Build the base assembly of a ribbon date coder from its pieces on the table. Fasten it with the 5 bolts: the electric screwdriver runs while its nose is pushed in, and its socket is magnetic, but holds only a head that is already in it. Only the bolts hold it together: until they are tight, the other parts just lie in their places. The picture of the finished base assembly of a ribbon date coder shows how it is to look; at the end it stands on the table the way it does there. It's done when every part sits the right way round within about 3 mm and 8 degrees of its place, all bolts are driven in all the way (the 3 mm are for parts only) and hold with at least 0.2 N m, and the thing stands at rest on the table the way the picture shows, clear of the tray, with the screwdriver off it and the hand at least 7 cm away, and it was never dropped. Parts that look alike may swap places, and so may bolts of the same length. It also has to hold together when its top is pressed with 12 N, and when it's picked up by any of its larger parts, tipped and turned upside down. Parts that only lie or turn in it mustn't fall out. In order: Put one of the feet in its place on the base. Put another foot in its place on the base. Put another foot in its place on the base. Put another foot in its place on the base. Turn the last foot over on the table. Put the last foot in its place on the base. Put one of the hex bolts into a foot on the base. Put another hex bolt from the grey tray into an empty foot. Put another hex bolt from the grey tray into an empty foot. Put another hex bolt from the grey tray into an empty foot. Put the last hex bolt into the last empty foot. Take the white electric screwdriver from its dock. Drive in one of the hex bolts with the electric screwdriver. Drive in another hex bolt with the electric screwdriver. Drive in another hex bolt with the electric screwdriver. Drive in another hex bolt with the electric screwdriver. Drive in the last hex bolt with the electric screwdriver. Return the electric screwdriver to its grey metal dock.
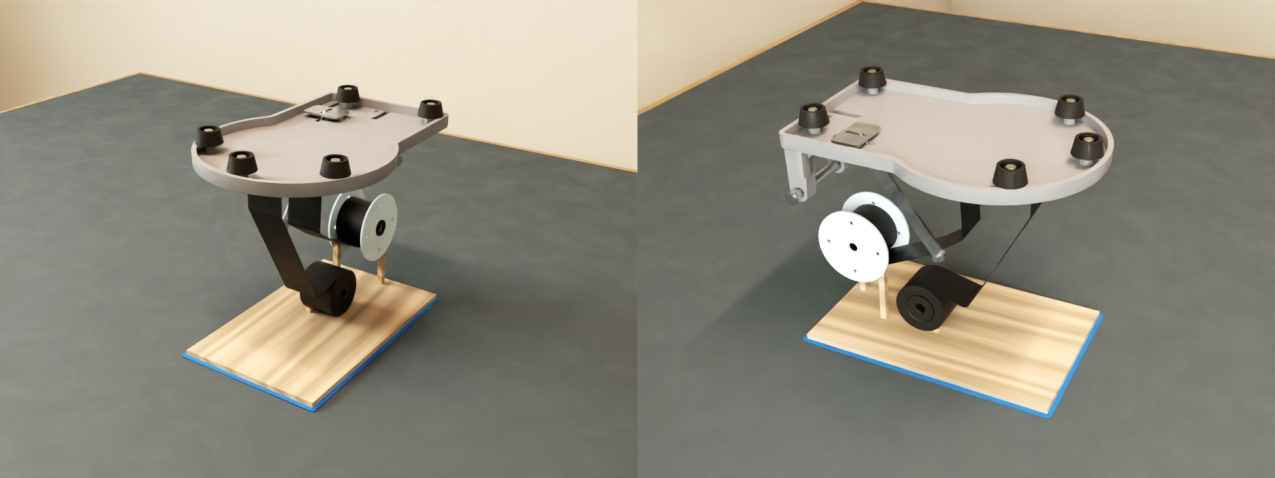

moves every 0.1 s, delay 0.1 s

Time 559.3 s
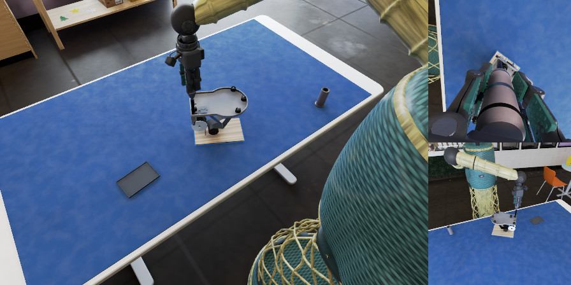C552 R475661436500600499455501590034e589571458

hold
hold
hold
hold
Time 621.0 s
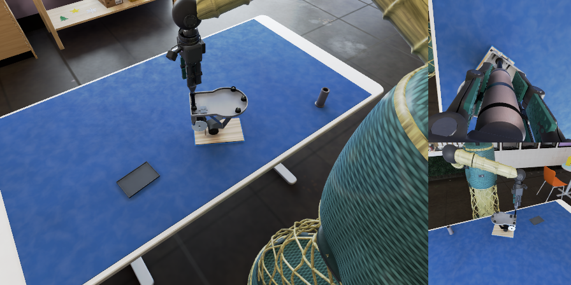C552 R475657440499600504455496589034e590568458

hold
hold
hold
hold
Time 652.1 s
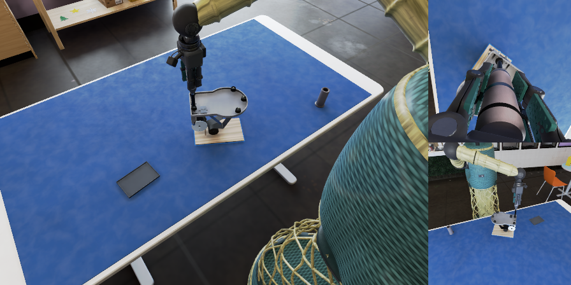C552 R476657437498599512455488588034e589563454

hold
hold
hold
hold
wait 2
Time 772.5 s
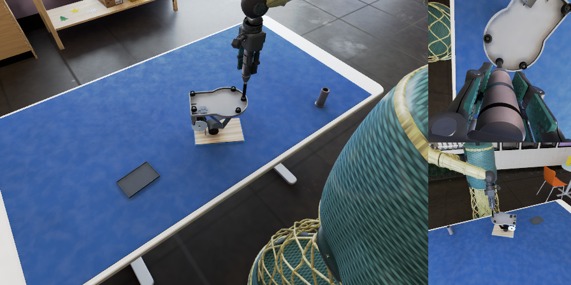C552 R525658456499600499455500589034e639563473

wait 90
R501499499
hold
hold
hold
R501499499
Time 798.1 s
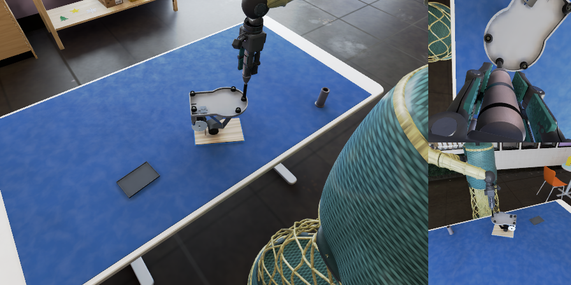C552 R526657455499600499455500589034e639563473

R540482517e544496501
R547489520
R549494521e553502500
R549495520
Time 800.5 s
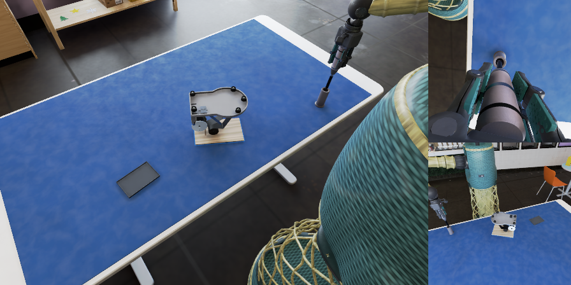C552 R628682497499600499455500589034e736593455

hold
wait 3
R499499499
hold
hold
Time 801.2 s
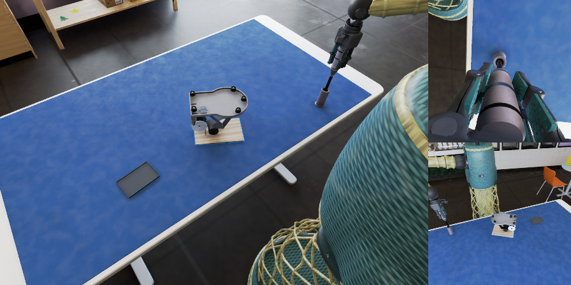C552 R628682497499600499455500589034e736593455

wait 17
R500499499
R500506500
R499514500
R499525501
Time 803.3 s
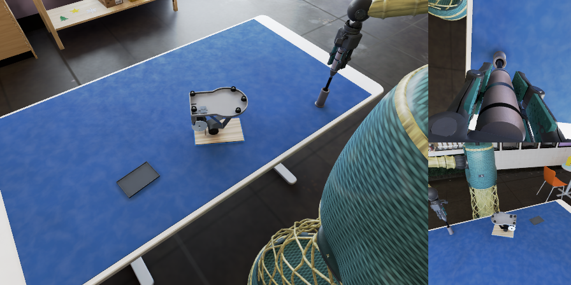C552 R628685497499600499455500589034e736593455

R500533501e495511506
R501534500
R501531499
R500524499
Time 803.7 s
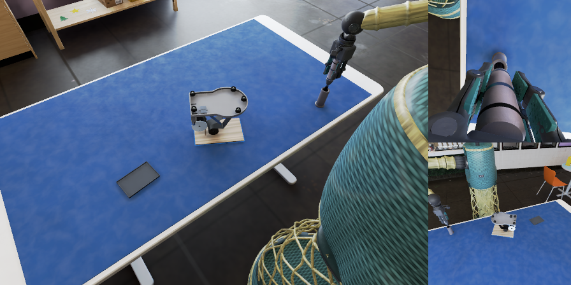C552 R628699498499600499455501589034e733597458

R500517499
R499511498
R499506498
R499503499
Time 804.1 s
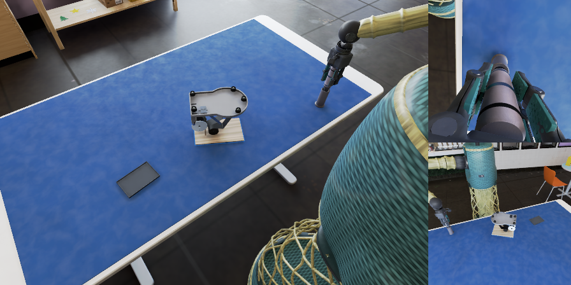C552 R628707498499600499455500589034e731599460

R499502499
R500501499
R500500499
Re501504500
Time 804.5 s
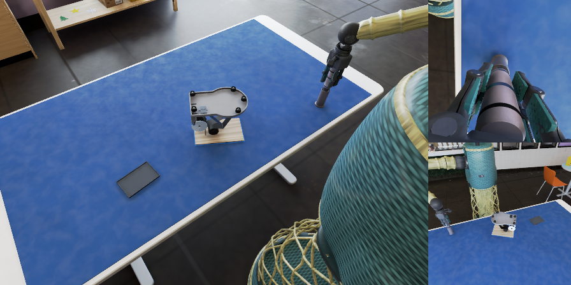C552 R628708497499600499455500589034e731599461

R499500500500500500526
hold
hold
hold
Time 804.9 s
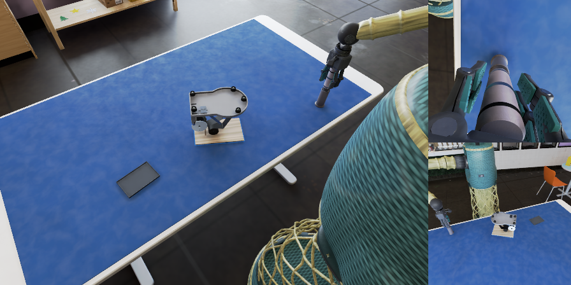C552 R628708498499600499455500589062e731600461

hold
R500500499
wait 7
R499496499
R499489499
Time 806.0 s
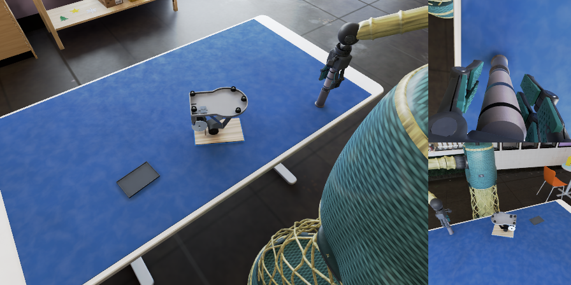C552 R628708497499600499455500589060e731600461

R499480499
R500470499
R500463499e508491492
R500457500
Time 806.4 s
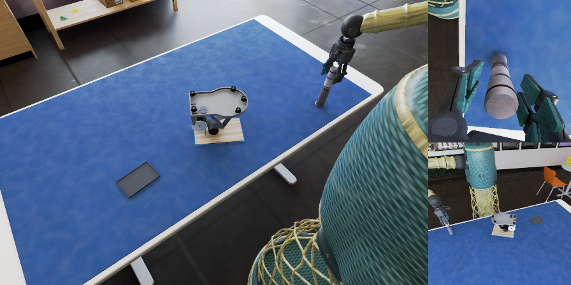C552 R628698497499600499455500589060e733597459

R497456500
R492458499e500488497
R487467497
R485478495
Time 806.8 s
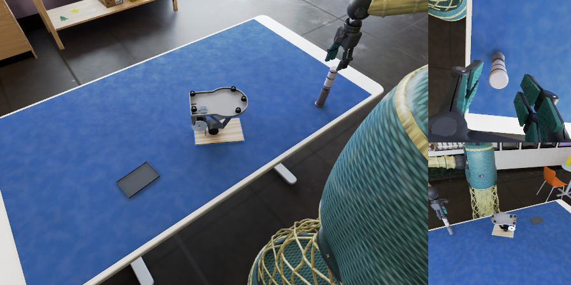C552 R626682497498600500455500589060e735592456

R486486495
R490492496
R494496498
hold
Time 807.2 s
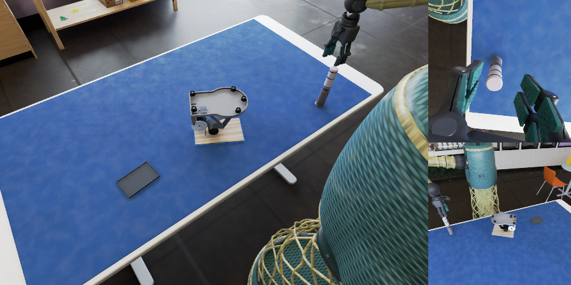C552 R621675495499600499455500589060e732588457

hold
hold
R500499499
hold
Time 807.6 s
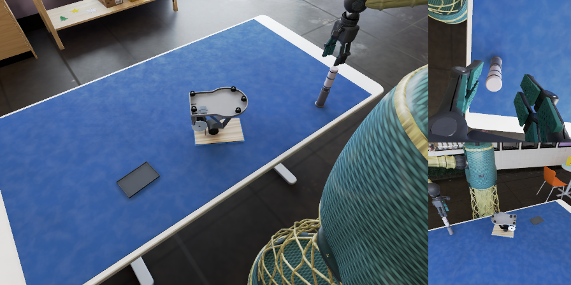C552 R621674495499600499455500589060e731588457

hold
hold
hold
hold
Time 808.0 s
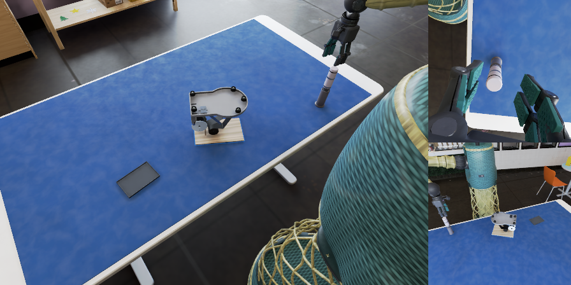C552 R621674495499600499455500589060e732588457

done
